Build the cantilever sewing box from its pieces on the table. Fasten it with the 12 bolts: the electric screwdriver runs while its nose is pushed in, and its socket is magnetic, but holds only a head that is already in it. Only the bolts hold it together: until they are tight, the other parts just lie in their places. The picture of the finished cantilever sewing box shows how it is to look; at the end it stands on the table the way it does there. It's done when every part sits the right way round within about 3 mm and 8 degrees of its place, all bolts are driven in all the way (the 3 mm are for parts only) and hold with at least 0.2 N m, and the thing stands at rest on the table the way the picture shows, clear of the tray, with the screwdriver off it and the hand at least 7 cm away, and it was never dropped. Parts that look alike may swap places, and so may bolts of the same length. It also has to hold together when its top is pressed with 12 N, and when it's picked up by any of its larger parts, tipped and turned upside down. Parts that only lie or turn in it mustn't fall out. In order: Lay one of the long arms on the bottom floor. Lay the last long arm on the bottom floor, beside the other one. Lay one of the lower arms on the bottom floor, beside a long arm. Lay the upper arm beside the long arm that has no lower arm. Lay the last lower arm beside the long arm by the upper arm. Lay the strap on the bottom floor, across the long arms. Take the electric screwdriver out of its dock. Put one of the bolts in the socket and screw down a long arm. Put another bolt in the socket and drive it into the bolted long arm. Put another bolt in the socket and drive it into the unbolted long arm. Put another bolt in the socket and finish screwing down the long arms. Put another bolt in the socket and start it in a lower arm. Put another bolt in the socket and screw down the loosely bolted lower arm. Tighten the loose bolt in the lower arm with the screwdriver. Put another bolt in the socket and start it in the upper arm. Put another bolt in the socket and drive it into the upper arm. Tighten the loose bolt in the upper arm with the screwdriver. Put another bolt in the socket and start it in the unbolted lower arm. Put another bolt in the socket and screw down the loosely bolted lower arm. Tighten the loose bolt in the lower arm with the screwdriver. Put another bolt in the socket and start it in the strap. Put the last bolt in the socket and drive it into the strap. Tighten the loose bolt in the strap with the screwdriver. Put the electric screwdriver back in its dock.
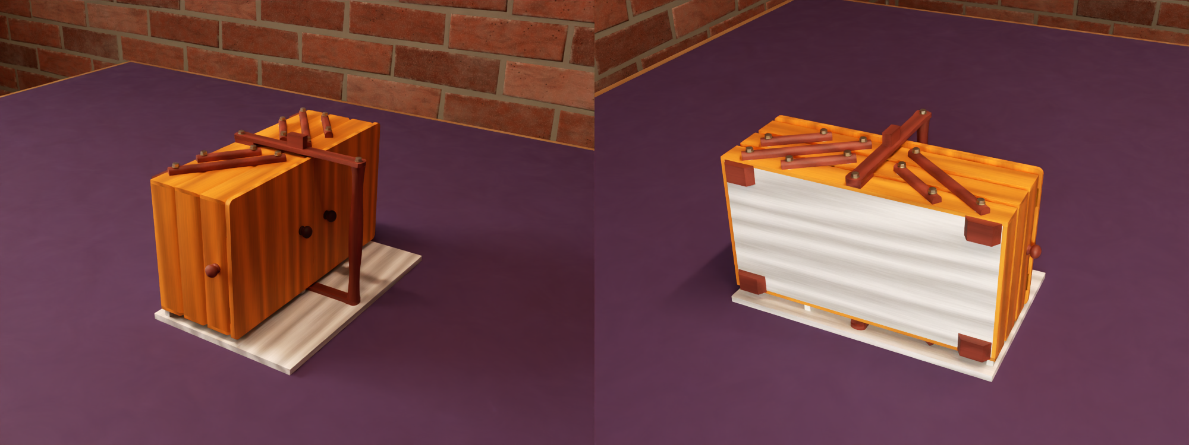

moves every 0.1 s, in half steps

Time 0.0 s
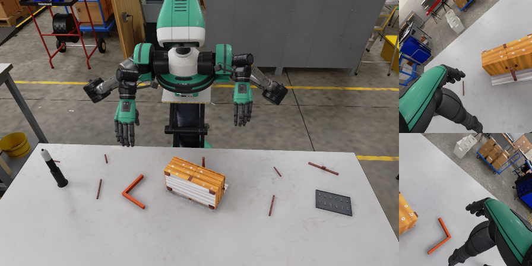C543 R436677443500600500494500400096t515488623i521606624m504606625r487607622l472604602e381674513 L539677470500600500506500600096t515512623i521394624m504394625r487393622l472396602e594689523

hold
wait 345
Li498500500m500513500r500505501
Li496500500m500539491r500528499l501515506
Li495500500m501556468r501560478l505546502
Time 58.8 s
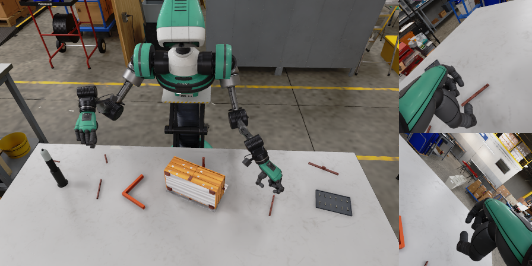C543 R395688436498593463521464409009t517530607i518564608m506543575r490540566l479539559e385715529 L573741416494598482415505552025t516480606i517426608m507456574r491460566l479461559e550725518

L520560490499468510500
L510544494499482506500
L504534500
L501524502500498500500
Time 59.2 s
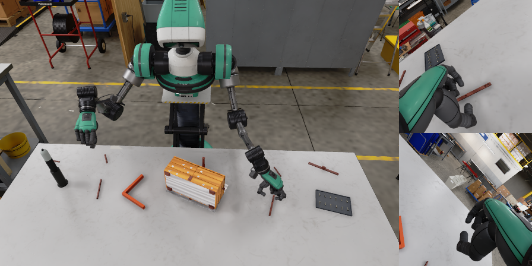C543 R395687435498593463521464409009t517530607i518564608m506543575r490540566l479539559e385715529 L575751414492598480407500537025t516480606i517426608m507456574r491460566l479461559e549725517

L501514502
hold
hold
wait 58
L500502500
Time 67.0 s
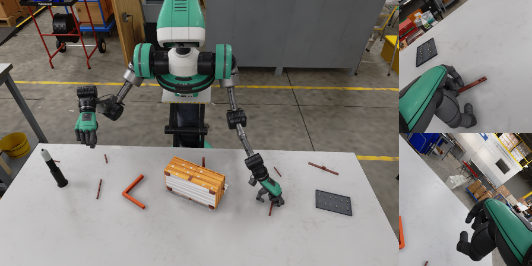C543 R395688435498593463521464409009t517530607i518564608m506543575r490540566l479539559e385715529 L575761413491598480407499537025t516480606i517426608m507456574r491460566l479461559e548725517

L492498502
L493498504e512500504
L490500504
L493500504
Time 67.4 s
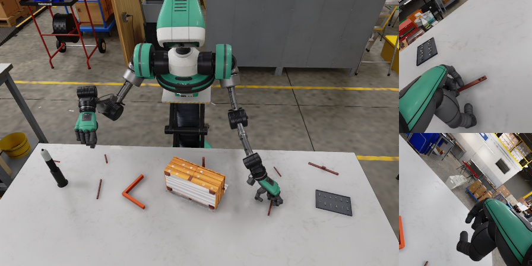C543 R395687435498593463521464409009t517530607i518564608m506543575r490540566l479539559e385715529 L574761414491598480407499537025t516480606i517426608m507456574r491460566l479461559e550725518

L490500504
L492500502
L492498502
L493498504
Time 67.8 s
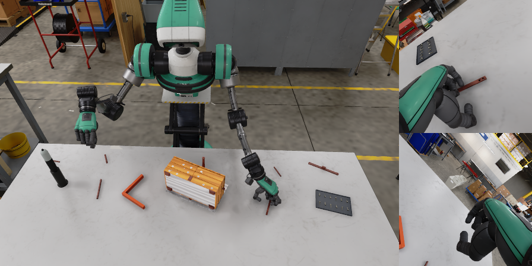C543 R395688435498593463521464409009t517530607i518564608m506543575r490540566l479539559e385715529 L572761414491598480407499537025t516480606i517426608m507456574r491460566l479461559e549726518

L493500504
L492500502
L492498502
L497494502
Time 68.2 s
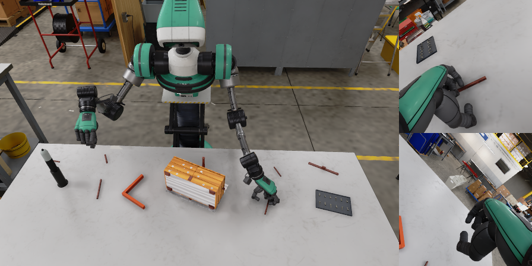C543 R395688435498593463521464409009t517530607i518564608m506543575r490540566l479539559e385715529 L570761415491598480407499537025t516480606i517426608m507456574r491460566l479461559e548727519

L500490500
L500482500
L500480500
L501482502
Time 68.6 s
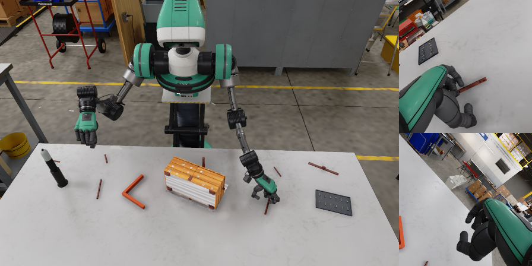C543 R395687435498593463521464409009t517530607i518564608m506543575r490540566l479539559e385715529 L570758415491598480407499537025t516480606i517426608m507456574r491460566l479461559e549726519

L503488501
hold
L500498500
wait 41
L500498500
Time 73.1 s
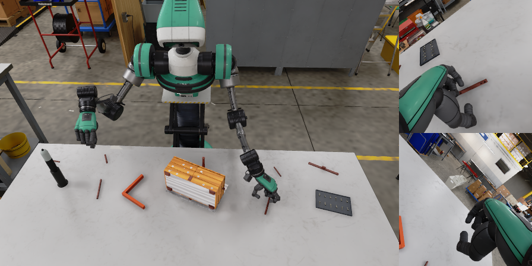C543 R395688435498593463521464409009t517530607i518564608m506543575r490540566l479539559e385715529 L570756415491598480407499537025t516480606i517426608m507456574r491460566l479461559e549726518

L500490500
L503480498t500498500i500502500
L519482493503502498500t500499500i500502499
L537492484506504499500t501493499i501508498m500500498r500499498l500500498
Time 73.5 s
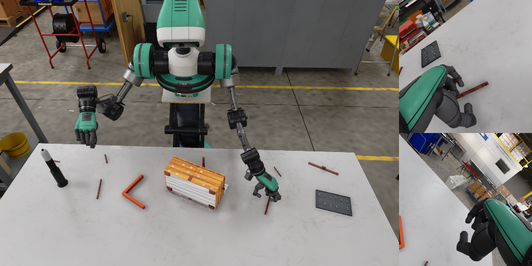C543 R395687436498593463521464409009t517530607i518564608m506543575r490540566l479539559e385715529 L572754414491598481407499538023t516479606i517427608m507456574r491460566l479461559e549725517

L550500478508504498500t501486496i502514495m500500497r500500497l501500497
L555506478508504498500t502478492i504520491m500500497
L542508484505502497500t502483494i503514494m500500497r500500497l501499497
L524508490t499510503i497489505m500500502r500500502l500500502
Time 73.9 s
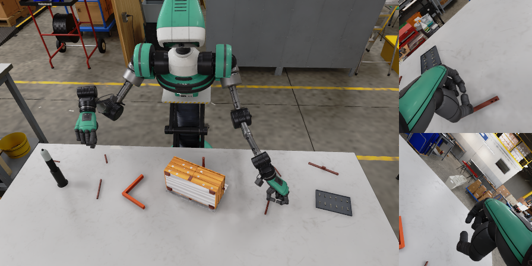C543 R395688435498593463521464409009t517530607i518564608m506543575r490540566l479539559e385715529 L582755410492599487408498540000t518460600i521446600m507456570r491460563l479461556e553718512

L510506496501500497500t499516506i498485507m500500504
Li497487506r499500502l500500503
Lr499500501
Ll500500501
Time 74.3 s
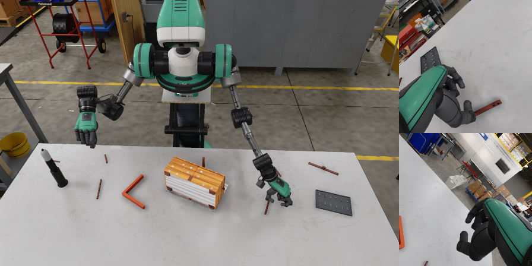C543 R395688435498593463521464409009t517530607i518564608m506543575r490540566l479539559e385715529 L583756410494599487408499540017t517475606i517431608m507456574r490460565l479461559e553718511

Lr500500501
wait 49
L502504499
L502514499
L502518499
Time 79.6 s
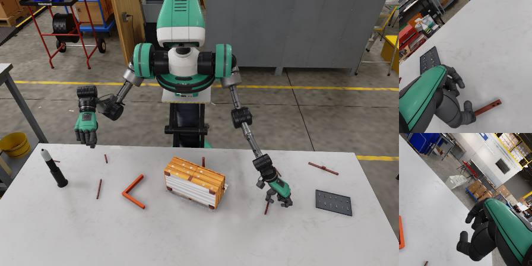C543 R395687435498593463521464409009t517530607i518564608m506543575r490540566l479539559e385715529 L583757410494599487408499540017t517476606i517431608m507456574r490460566l479461560e553718511

L499518498
L499512498
hold
hold
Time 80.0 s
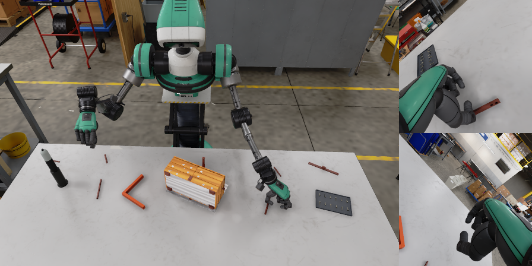C543 R395687435498593463521464409009t517530607i518564608m506543575r490540566l479539559e385715529 L583760409494599487408499540017t517476606i517431608m507456574r490460566l479461560e553718511

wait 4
L501502502
L501508502
L501510502
hold
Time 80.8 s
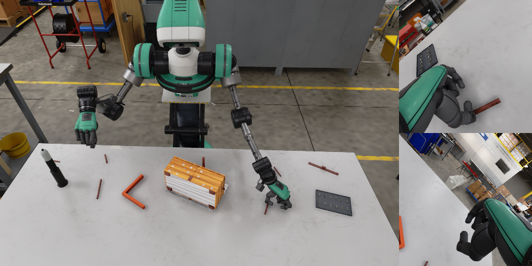C543 R395687436498593463521464409009t517530607i518564608m506543575r490540566l479539559e385715529 L583761409494599487408499540017t517476606i517431608m507456574r490460566l479461560e553718511

L497504502
L494504501t499500500
L492504502
L493502504t499500501
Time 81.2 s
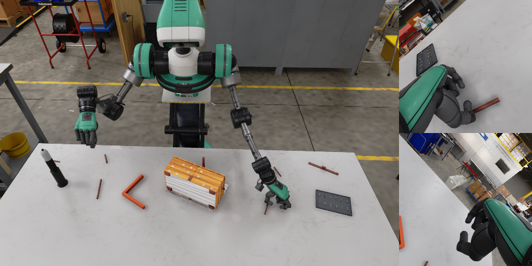C543 R395687436498593463521464409009t517530607i518564608m506543575r490540566l479539559e385715529 L582761410493599487408499540016t517475606i517431608m507456574r490460566l479461560e553718511

L493502504t499501501
L493504504
L491504505t499502501
L491504505
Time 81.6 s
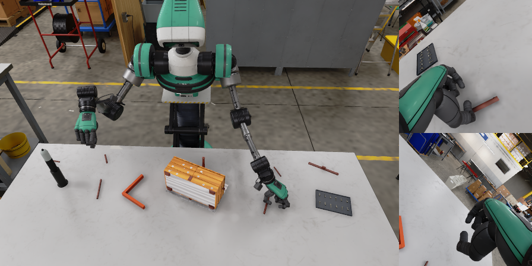C543 R395688436498593463521464409009t517530607i518564608m506543575r490540566l479539559e385715529 L581760410493599487408499540017t517475606i517431608m507456574r490460566l479461560e552719512

L495504503
hold
L498500501t500501500
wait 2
Le490500499
